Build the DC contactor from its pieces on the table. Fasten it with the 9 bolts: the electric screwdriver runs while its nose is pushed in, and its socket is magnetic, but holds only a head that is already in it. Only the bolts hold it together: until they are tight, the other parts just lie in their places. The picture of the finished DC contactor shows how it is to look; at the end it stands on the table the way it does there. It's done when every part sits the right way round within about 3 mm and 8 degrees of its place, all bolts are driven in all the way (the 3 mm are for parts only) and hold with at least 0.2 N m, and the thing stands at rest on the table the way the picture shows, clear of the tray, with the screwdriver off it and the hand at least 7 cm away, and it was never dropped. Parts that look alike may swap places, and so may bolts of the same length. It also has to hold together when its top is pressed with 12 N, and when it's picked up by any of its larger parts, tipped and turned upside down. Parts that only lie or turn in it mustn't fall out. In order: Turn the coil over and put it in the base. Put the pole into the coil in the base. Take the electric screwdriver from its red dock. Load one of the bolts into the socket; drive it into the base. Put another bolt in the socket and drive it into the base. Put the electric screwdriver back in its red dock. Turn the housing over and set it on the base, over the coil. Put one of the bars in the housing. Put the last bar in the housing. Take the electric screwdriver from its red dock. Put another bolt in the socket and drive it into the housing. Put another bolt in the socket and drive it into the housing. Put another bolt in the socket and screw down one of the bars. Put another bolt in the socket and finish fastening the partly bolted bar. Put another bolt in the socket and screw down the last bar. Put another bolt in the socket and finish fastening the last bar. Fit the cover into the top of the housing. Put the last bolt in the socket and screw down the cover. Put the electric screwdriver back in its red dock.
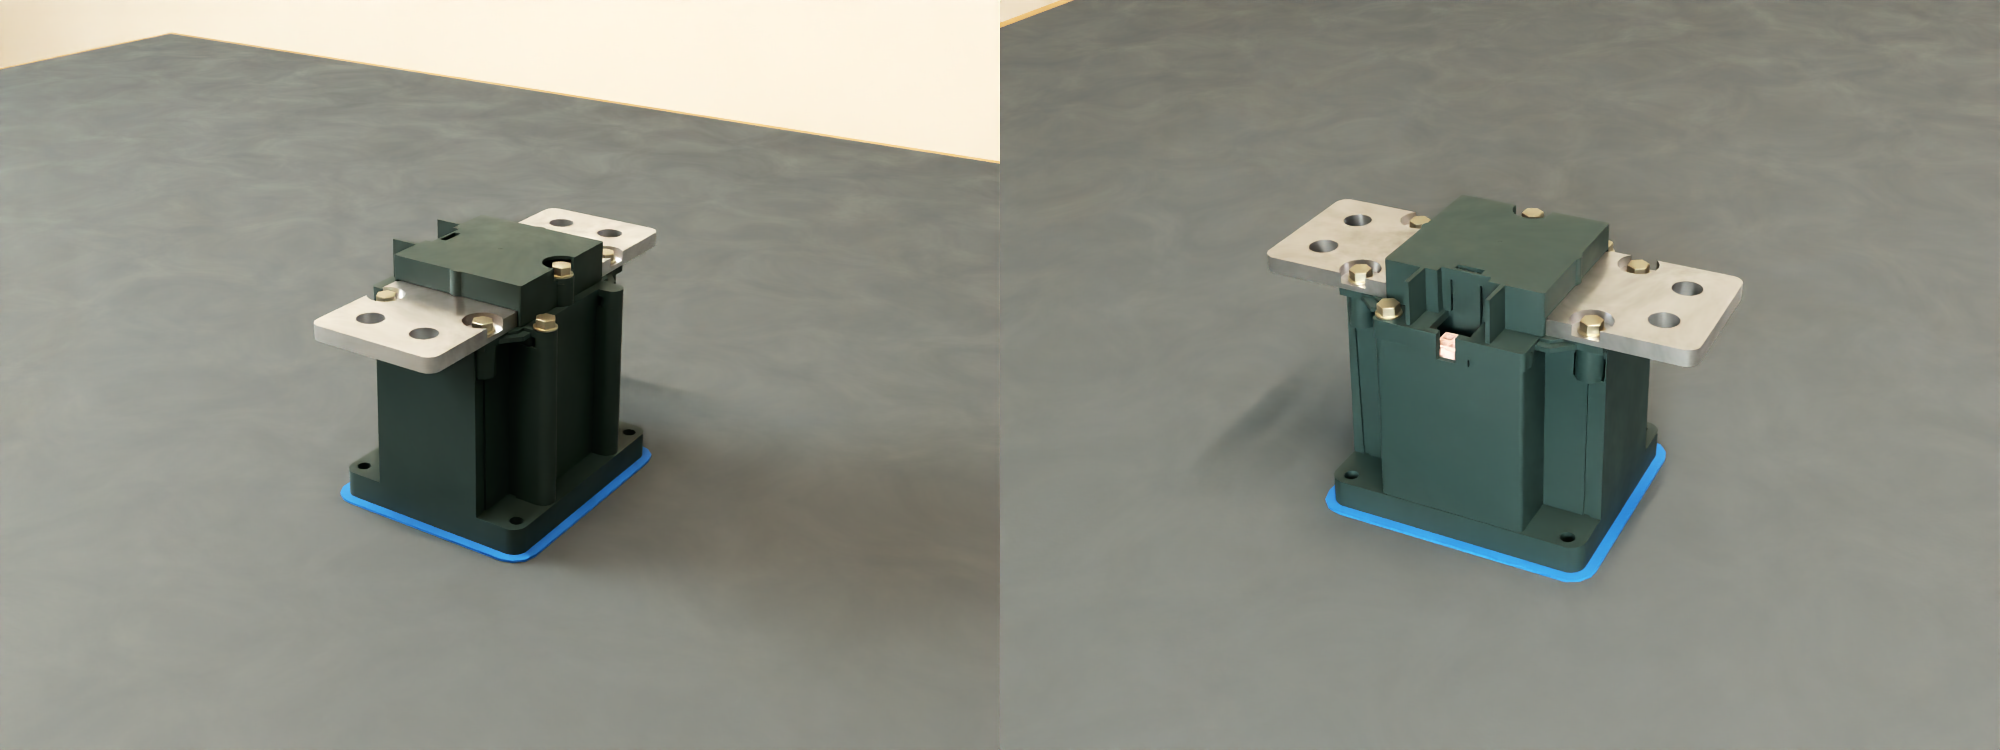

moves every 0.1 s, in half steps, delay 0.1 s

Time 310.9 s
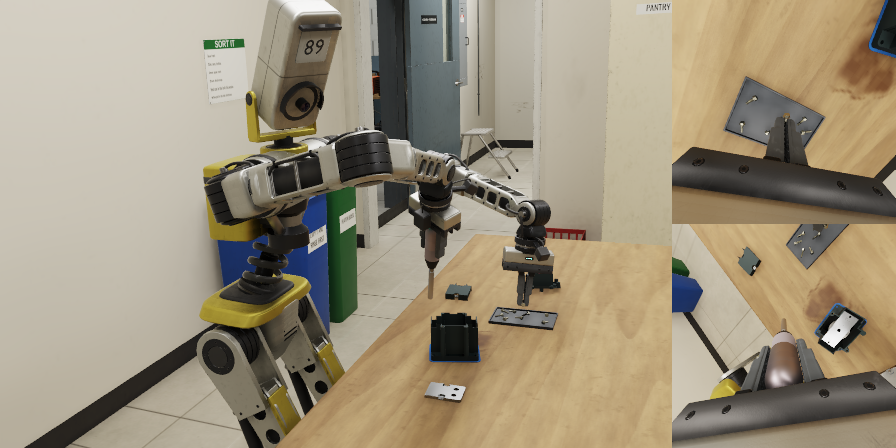C514 R547610621500590543558535426035e509544538 L600652641485599492403487519003e564582700

L414480489467534538500
L413480488466532537500
R497492500499500499500 L413482488463532537500
R496482501496500498500 L414482486460530536500
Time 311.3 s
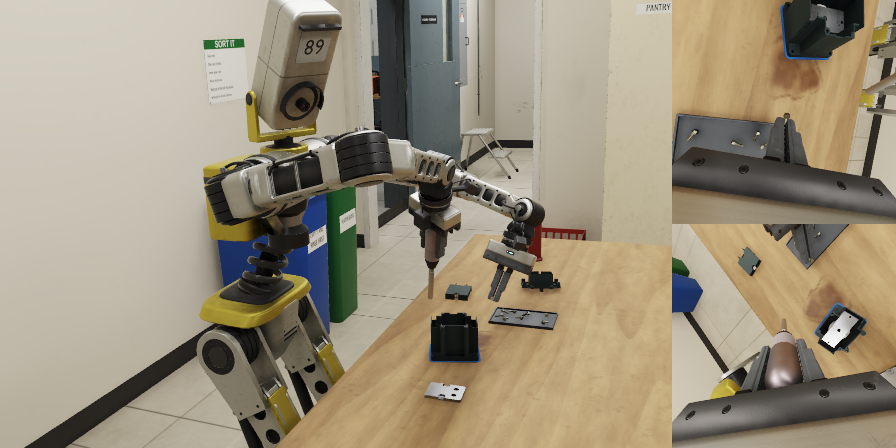C514 R547610621500590543558535426035e509544538 L582647638455587478418469548003e562585705

R490464507487500501500 L416484488457526533500
R482444513474500502500 L417484489456524532500
R475432520466500501500 L415486490455522530500e485526513
R466434525462500500500 L418486491453520532500
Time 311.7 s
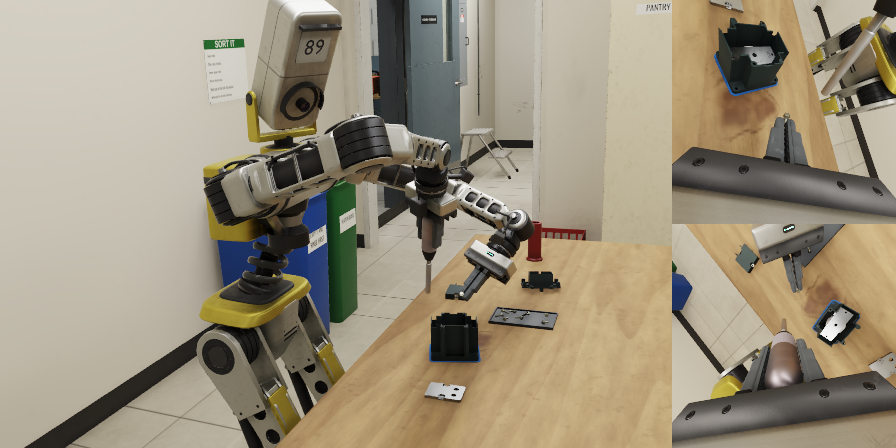C514 R545603622500594533558527423035e509536543 L563644636430563466438470573003e558591709

R460450531465500500500e490434585 L420486489452518530500
R460474534469500501500 L421486488451514529500
R467500530477500502500 L424490488455510525500
R478516520484500501500 L430494488464506520500
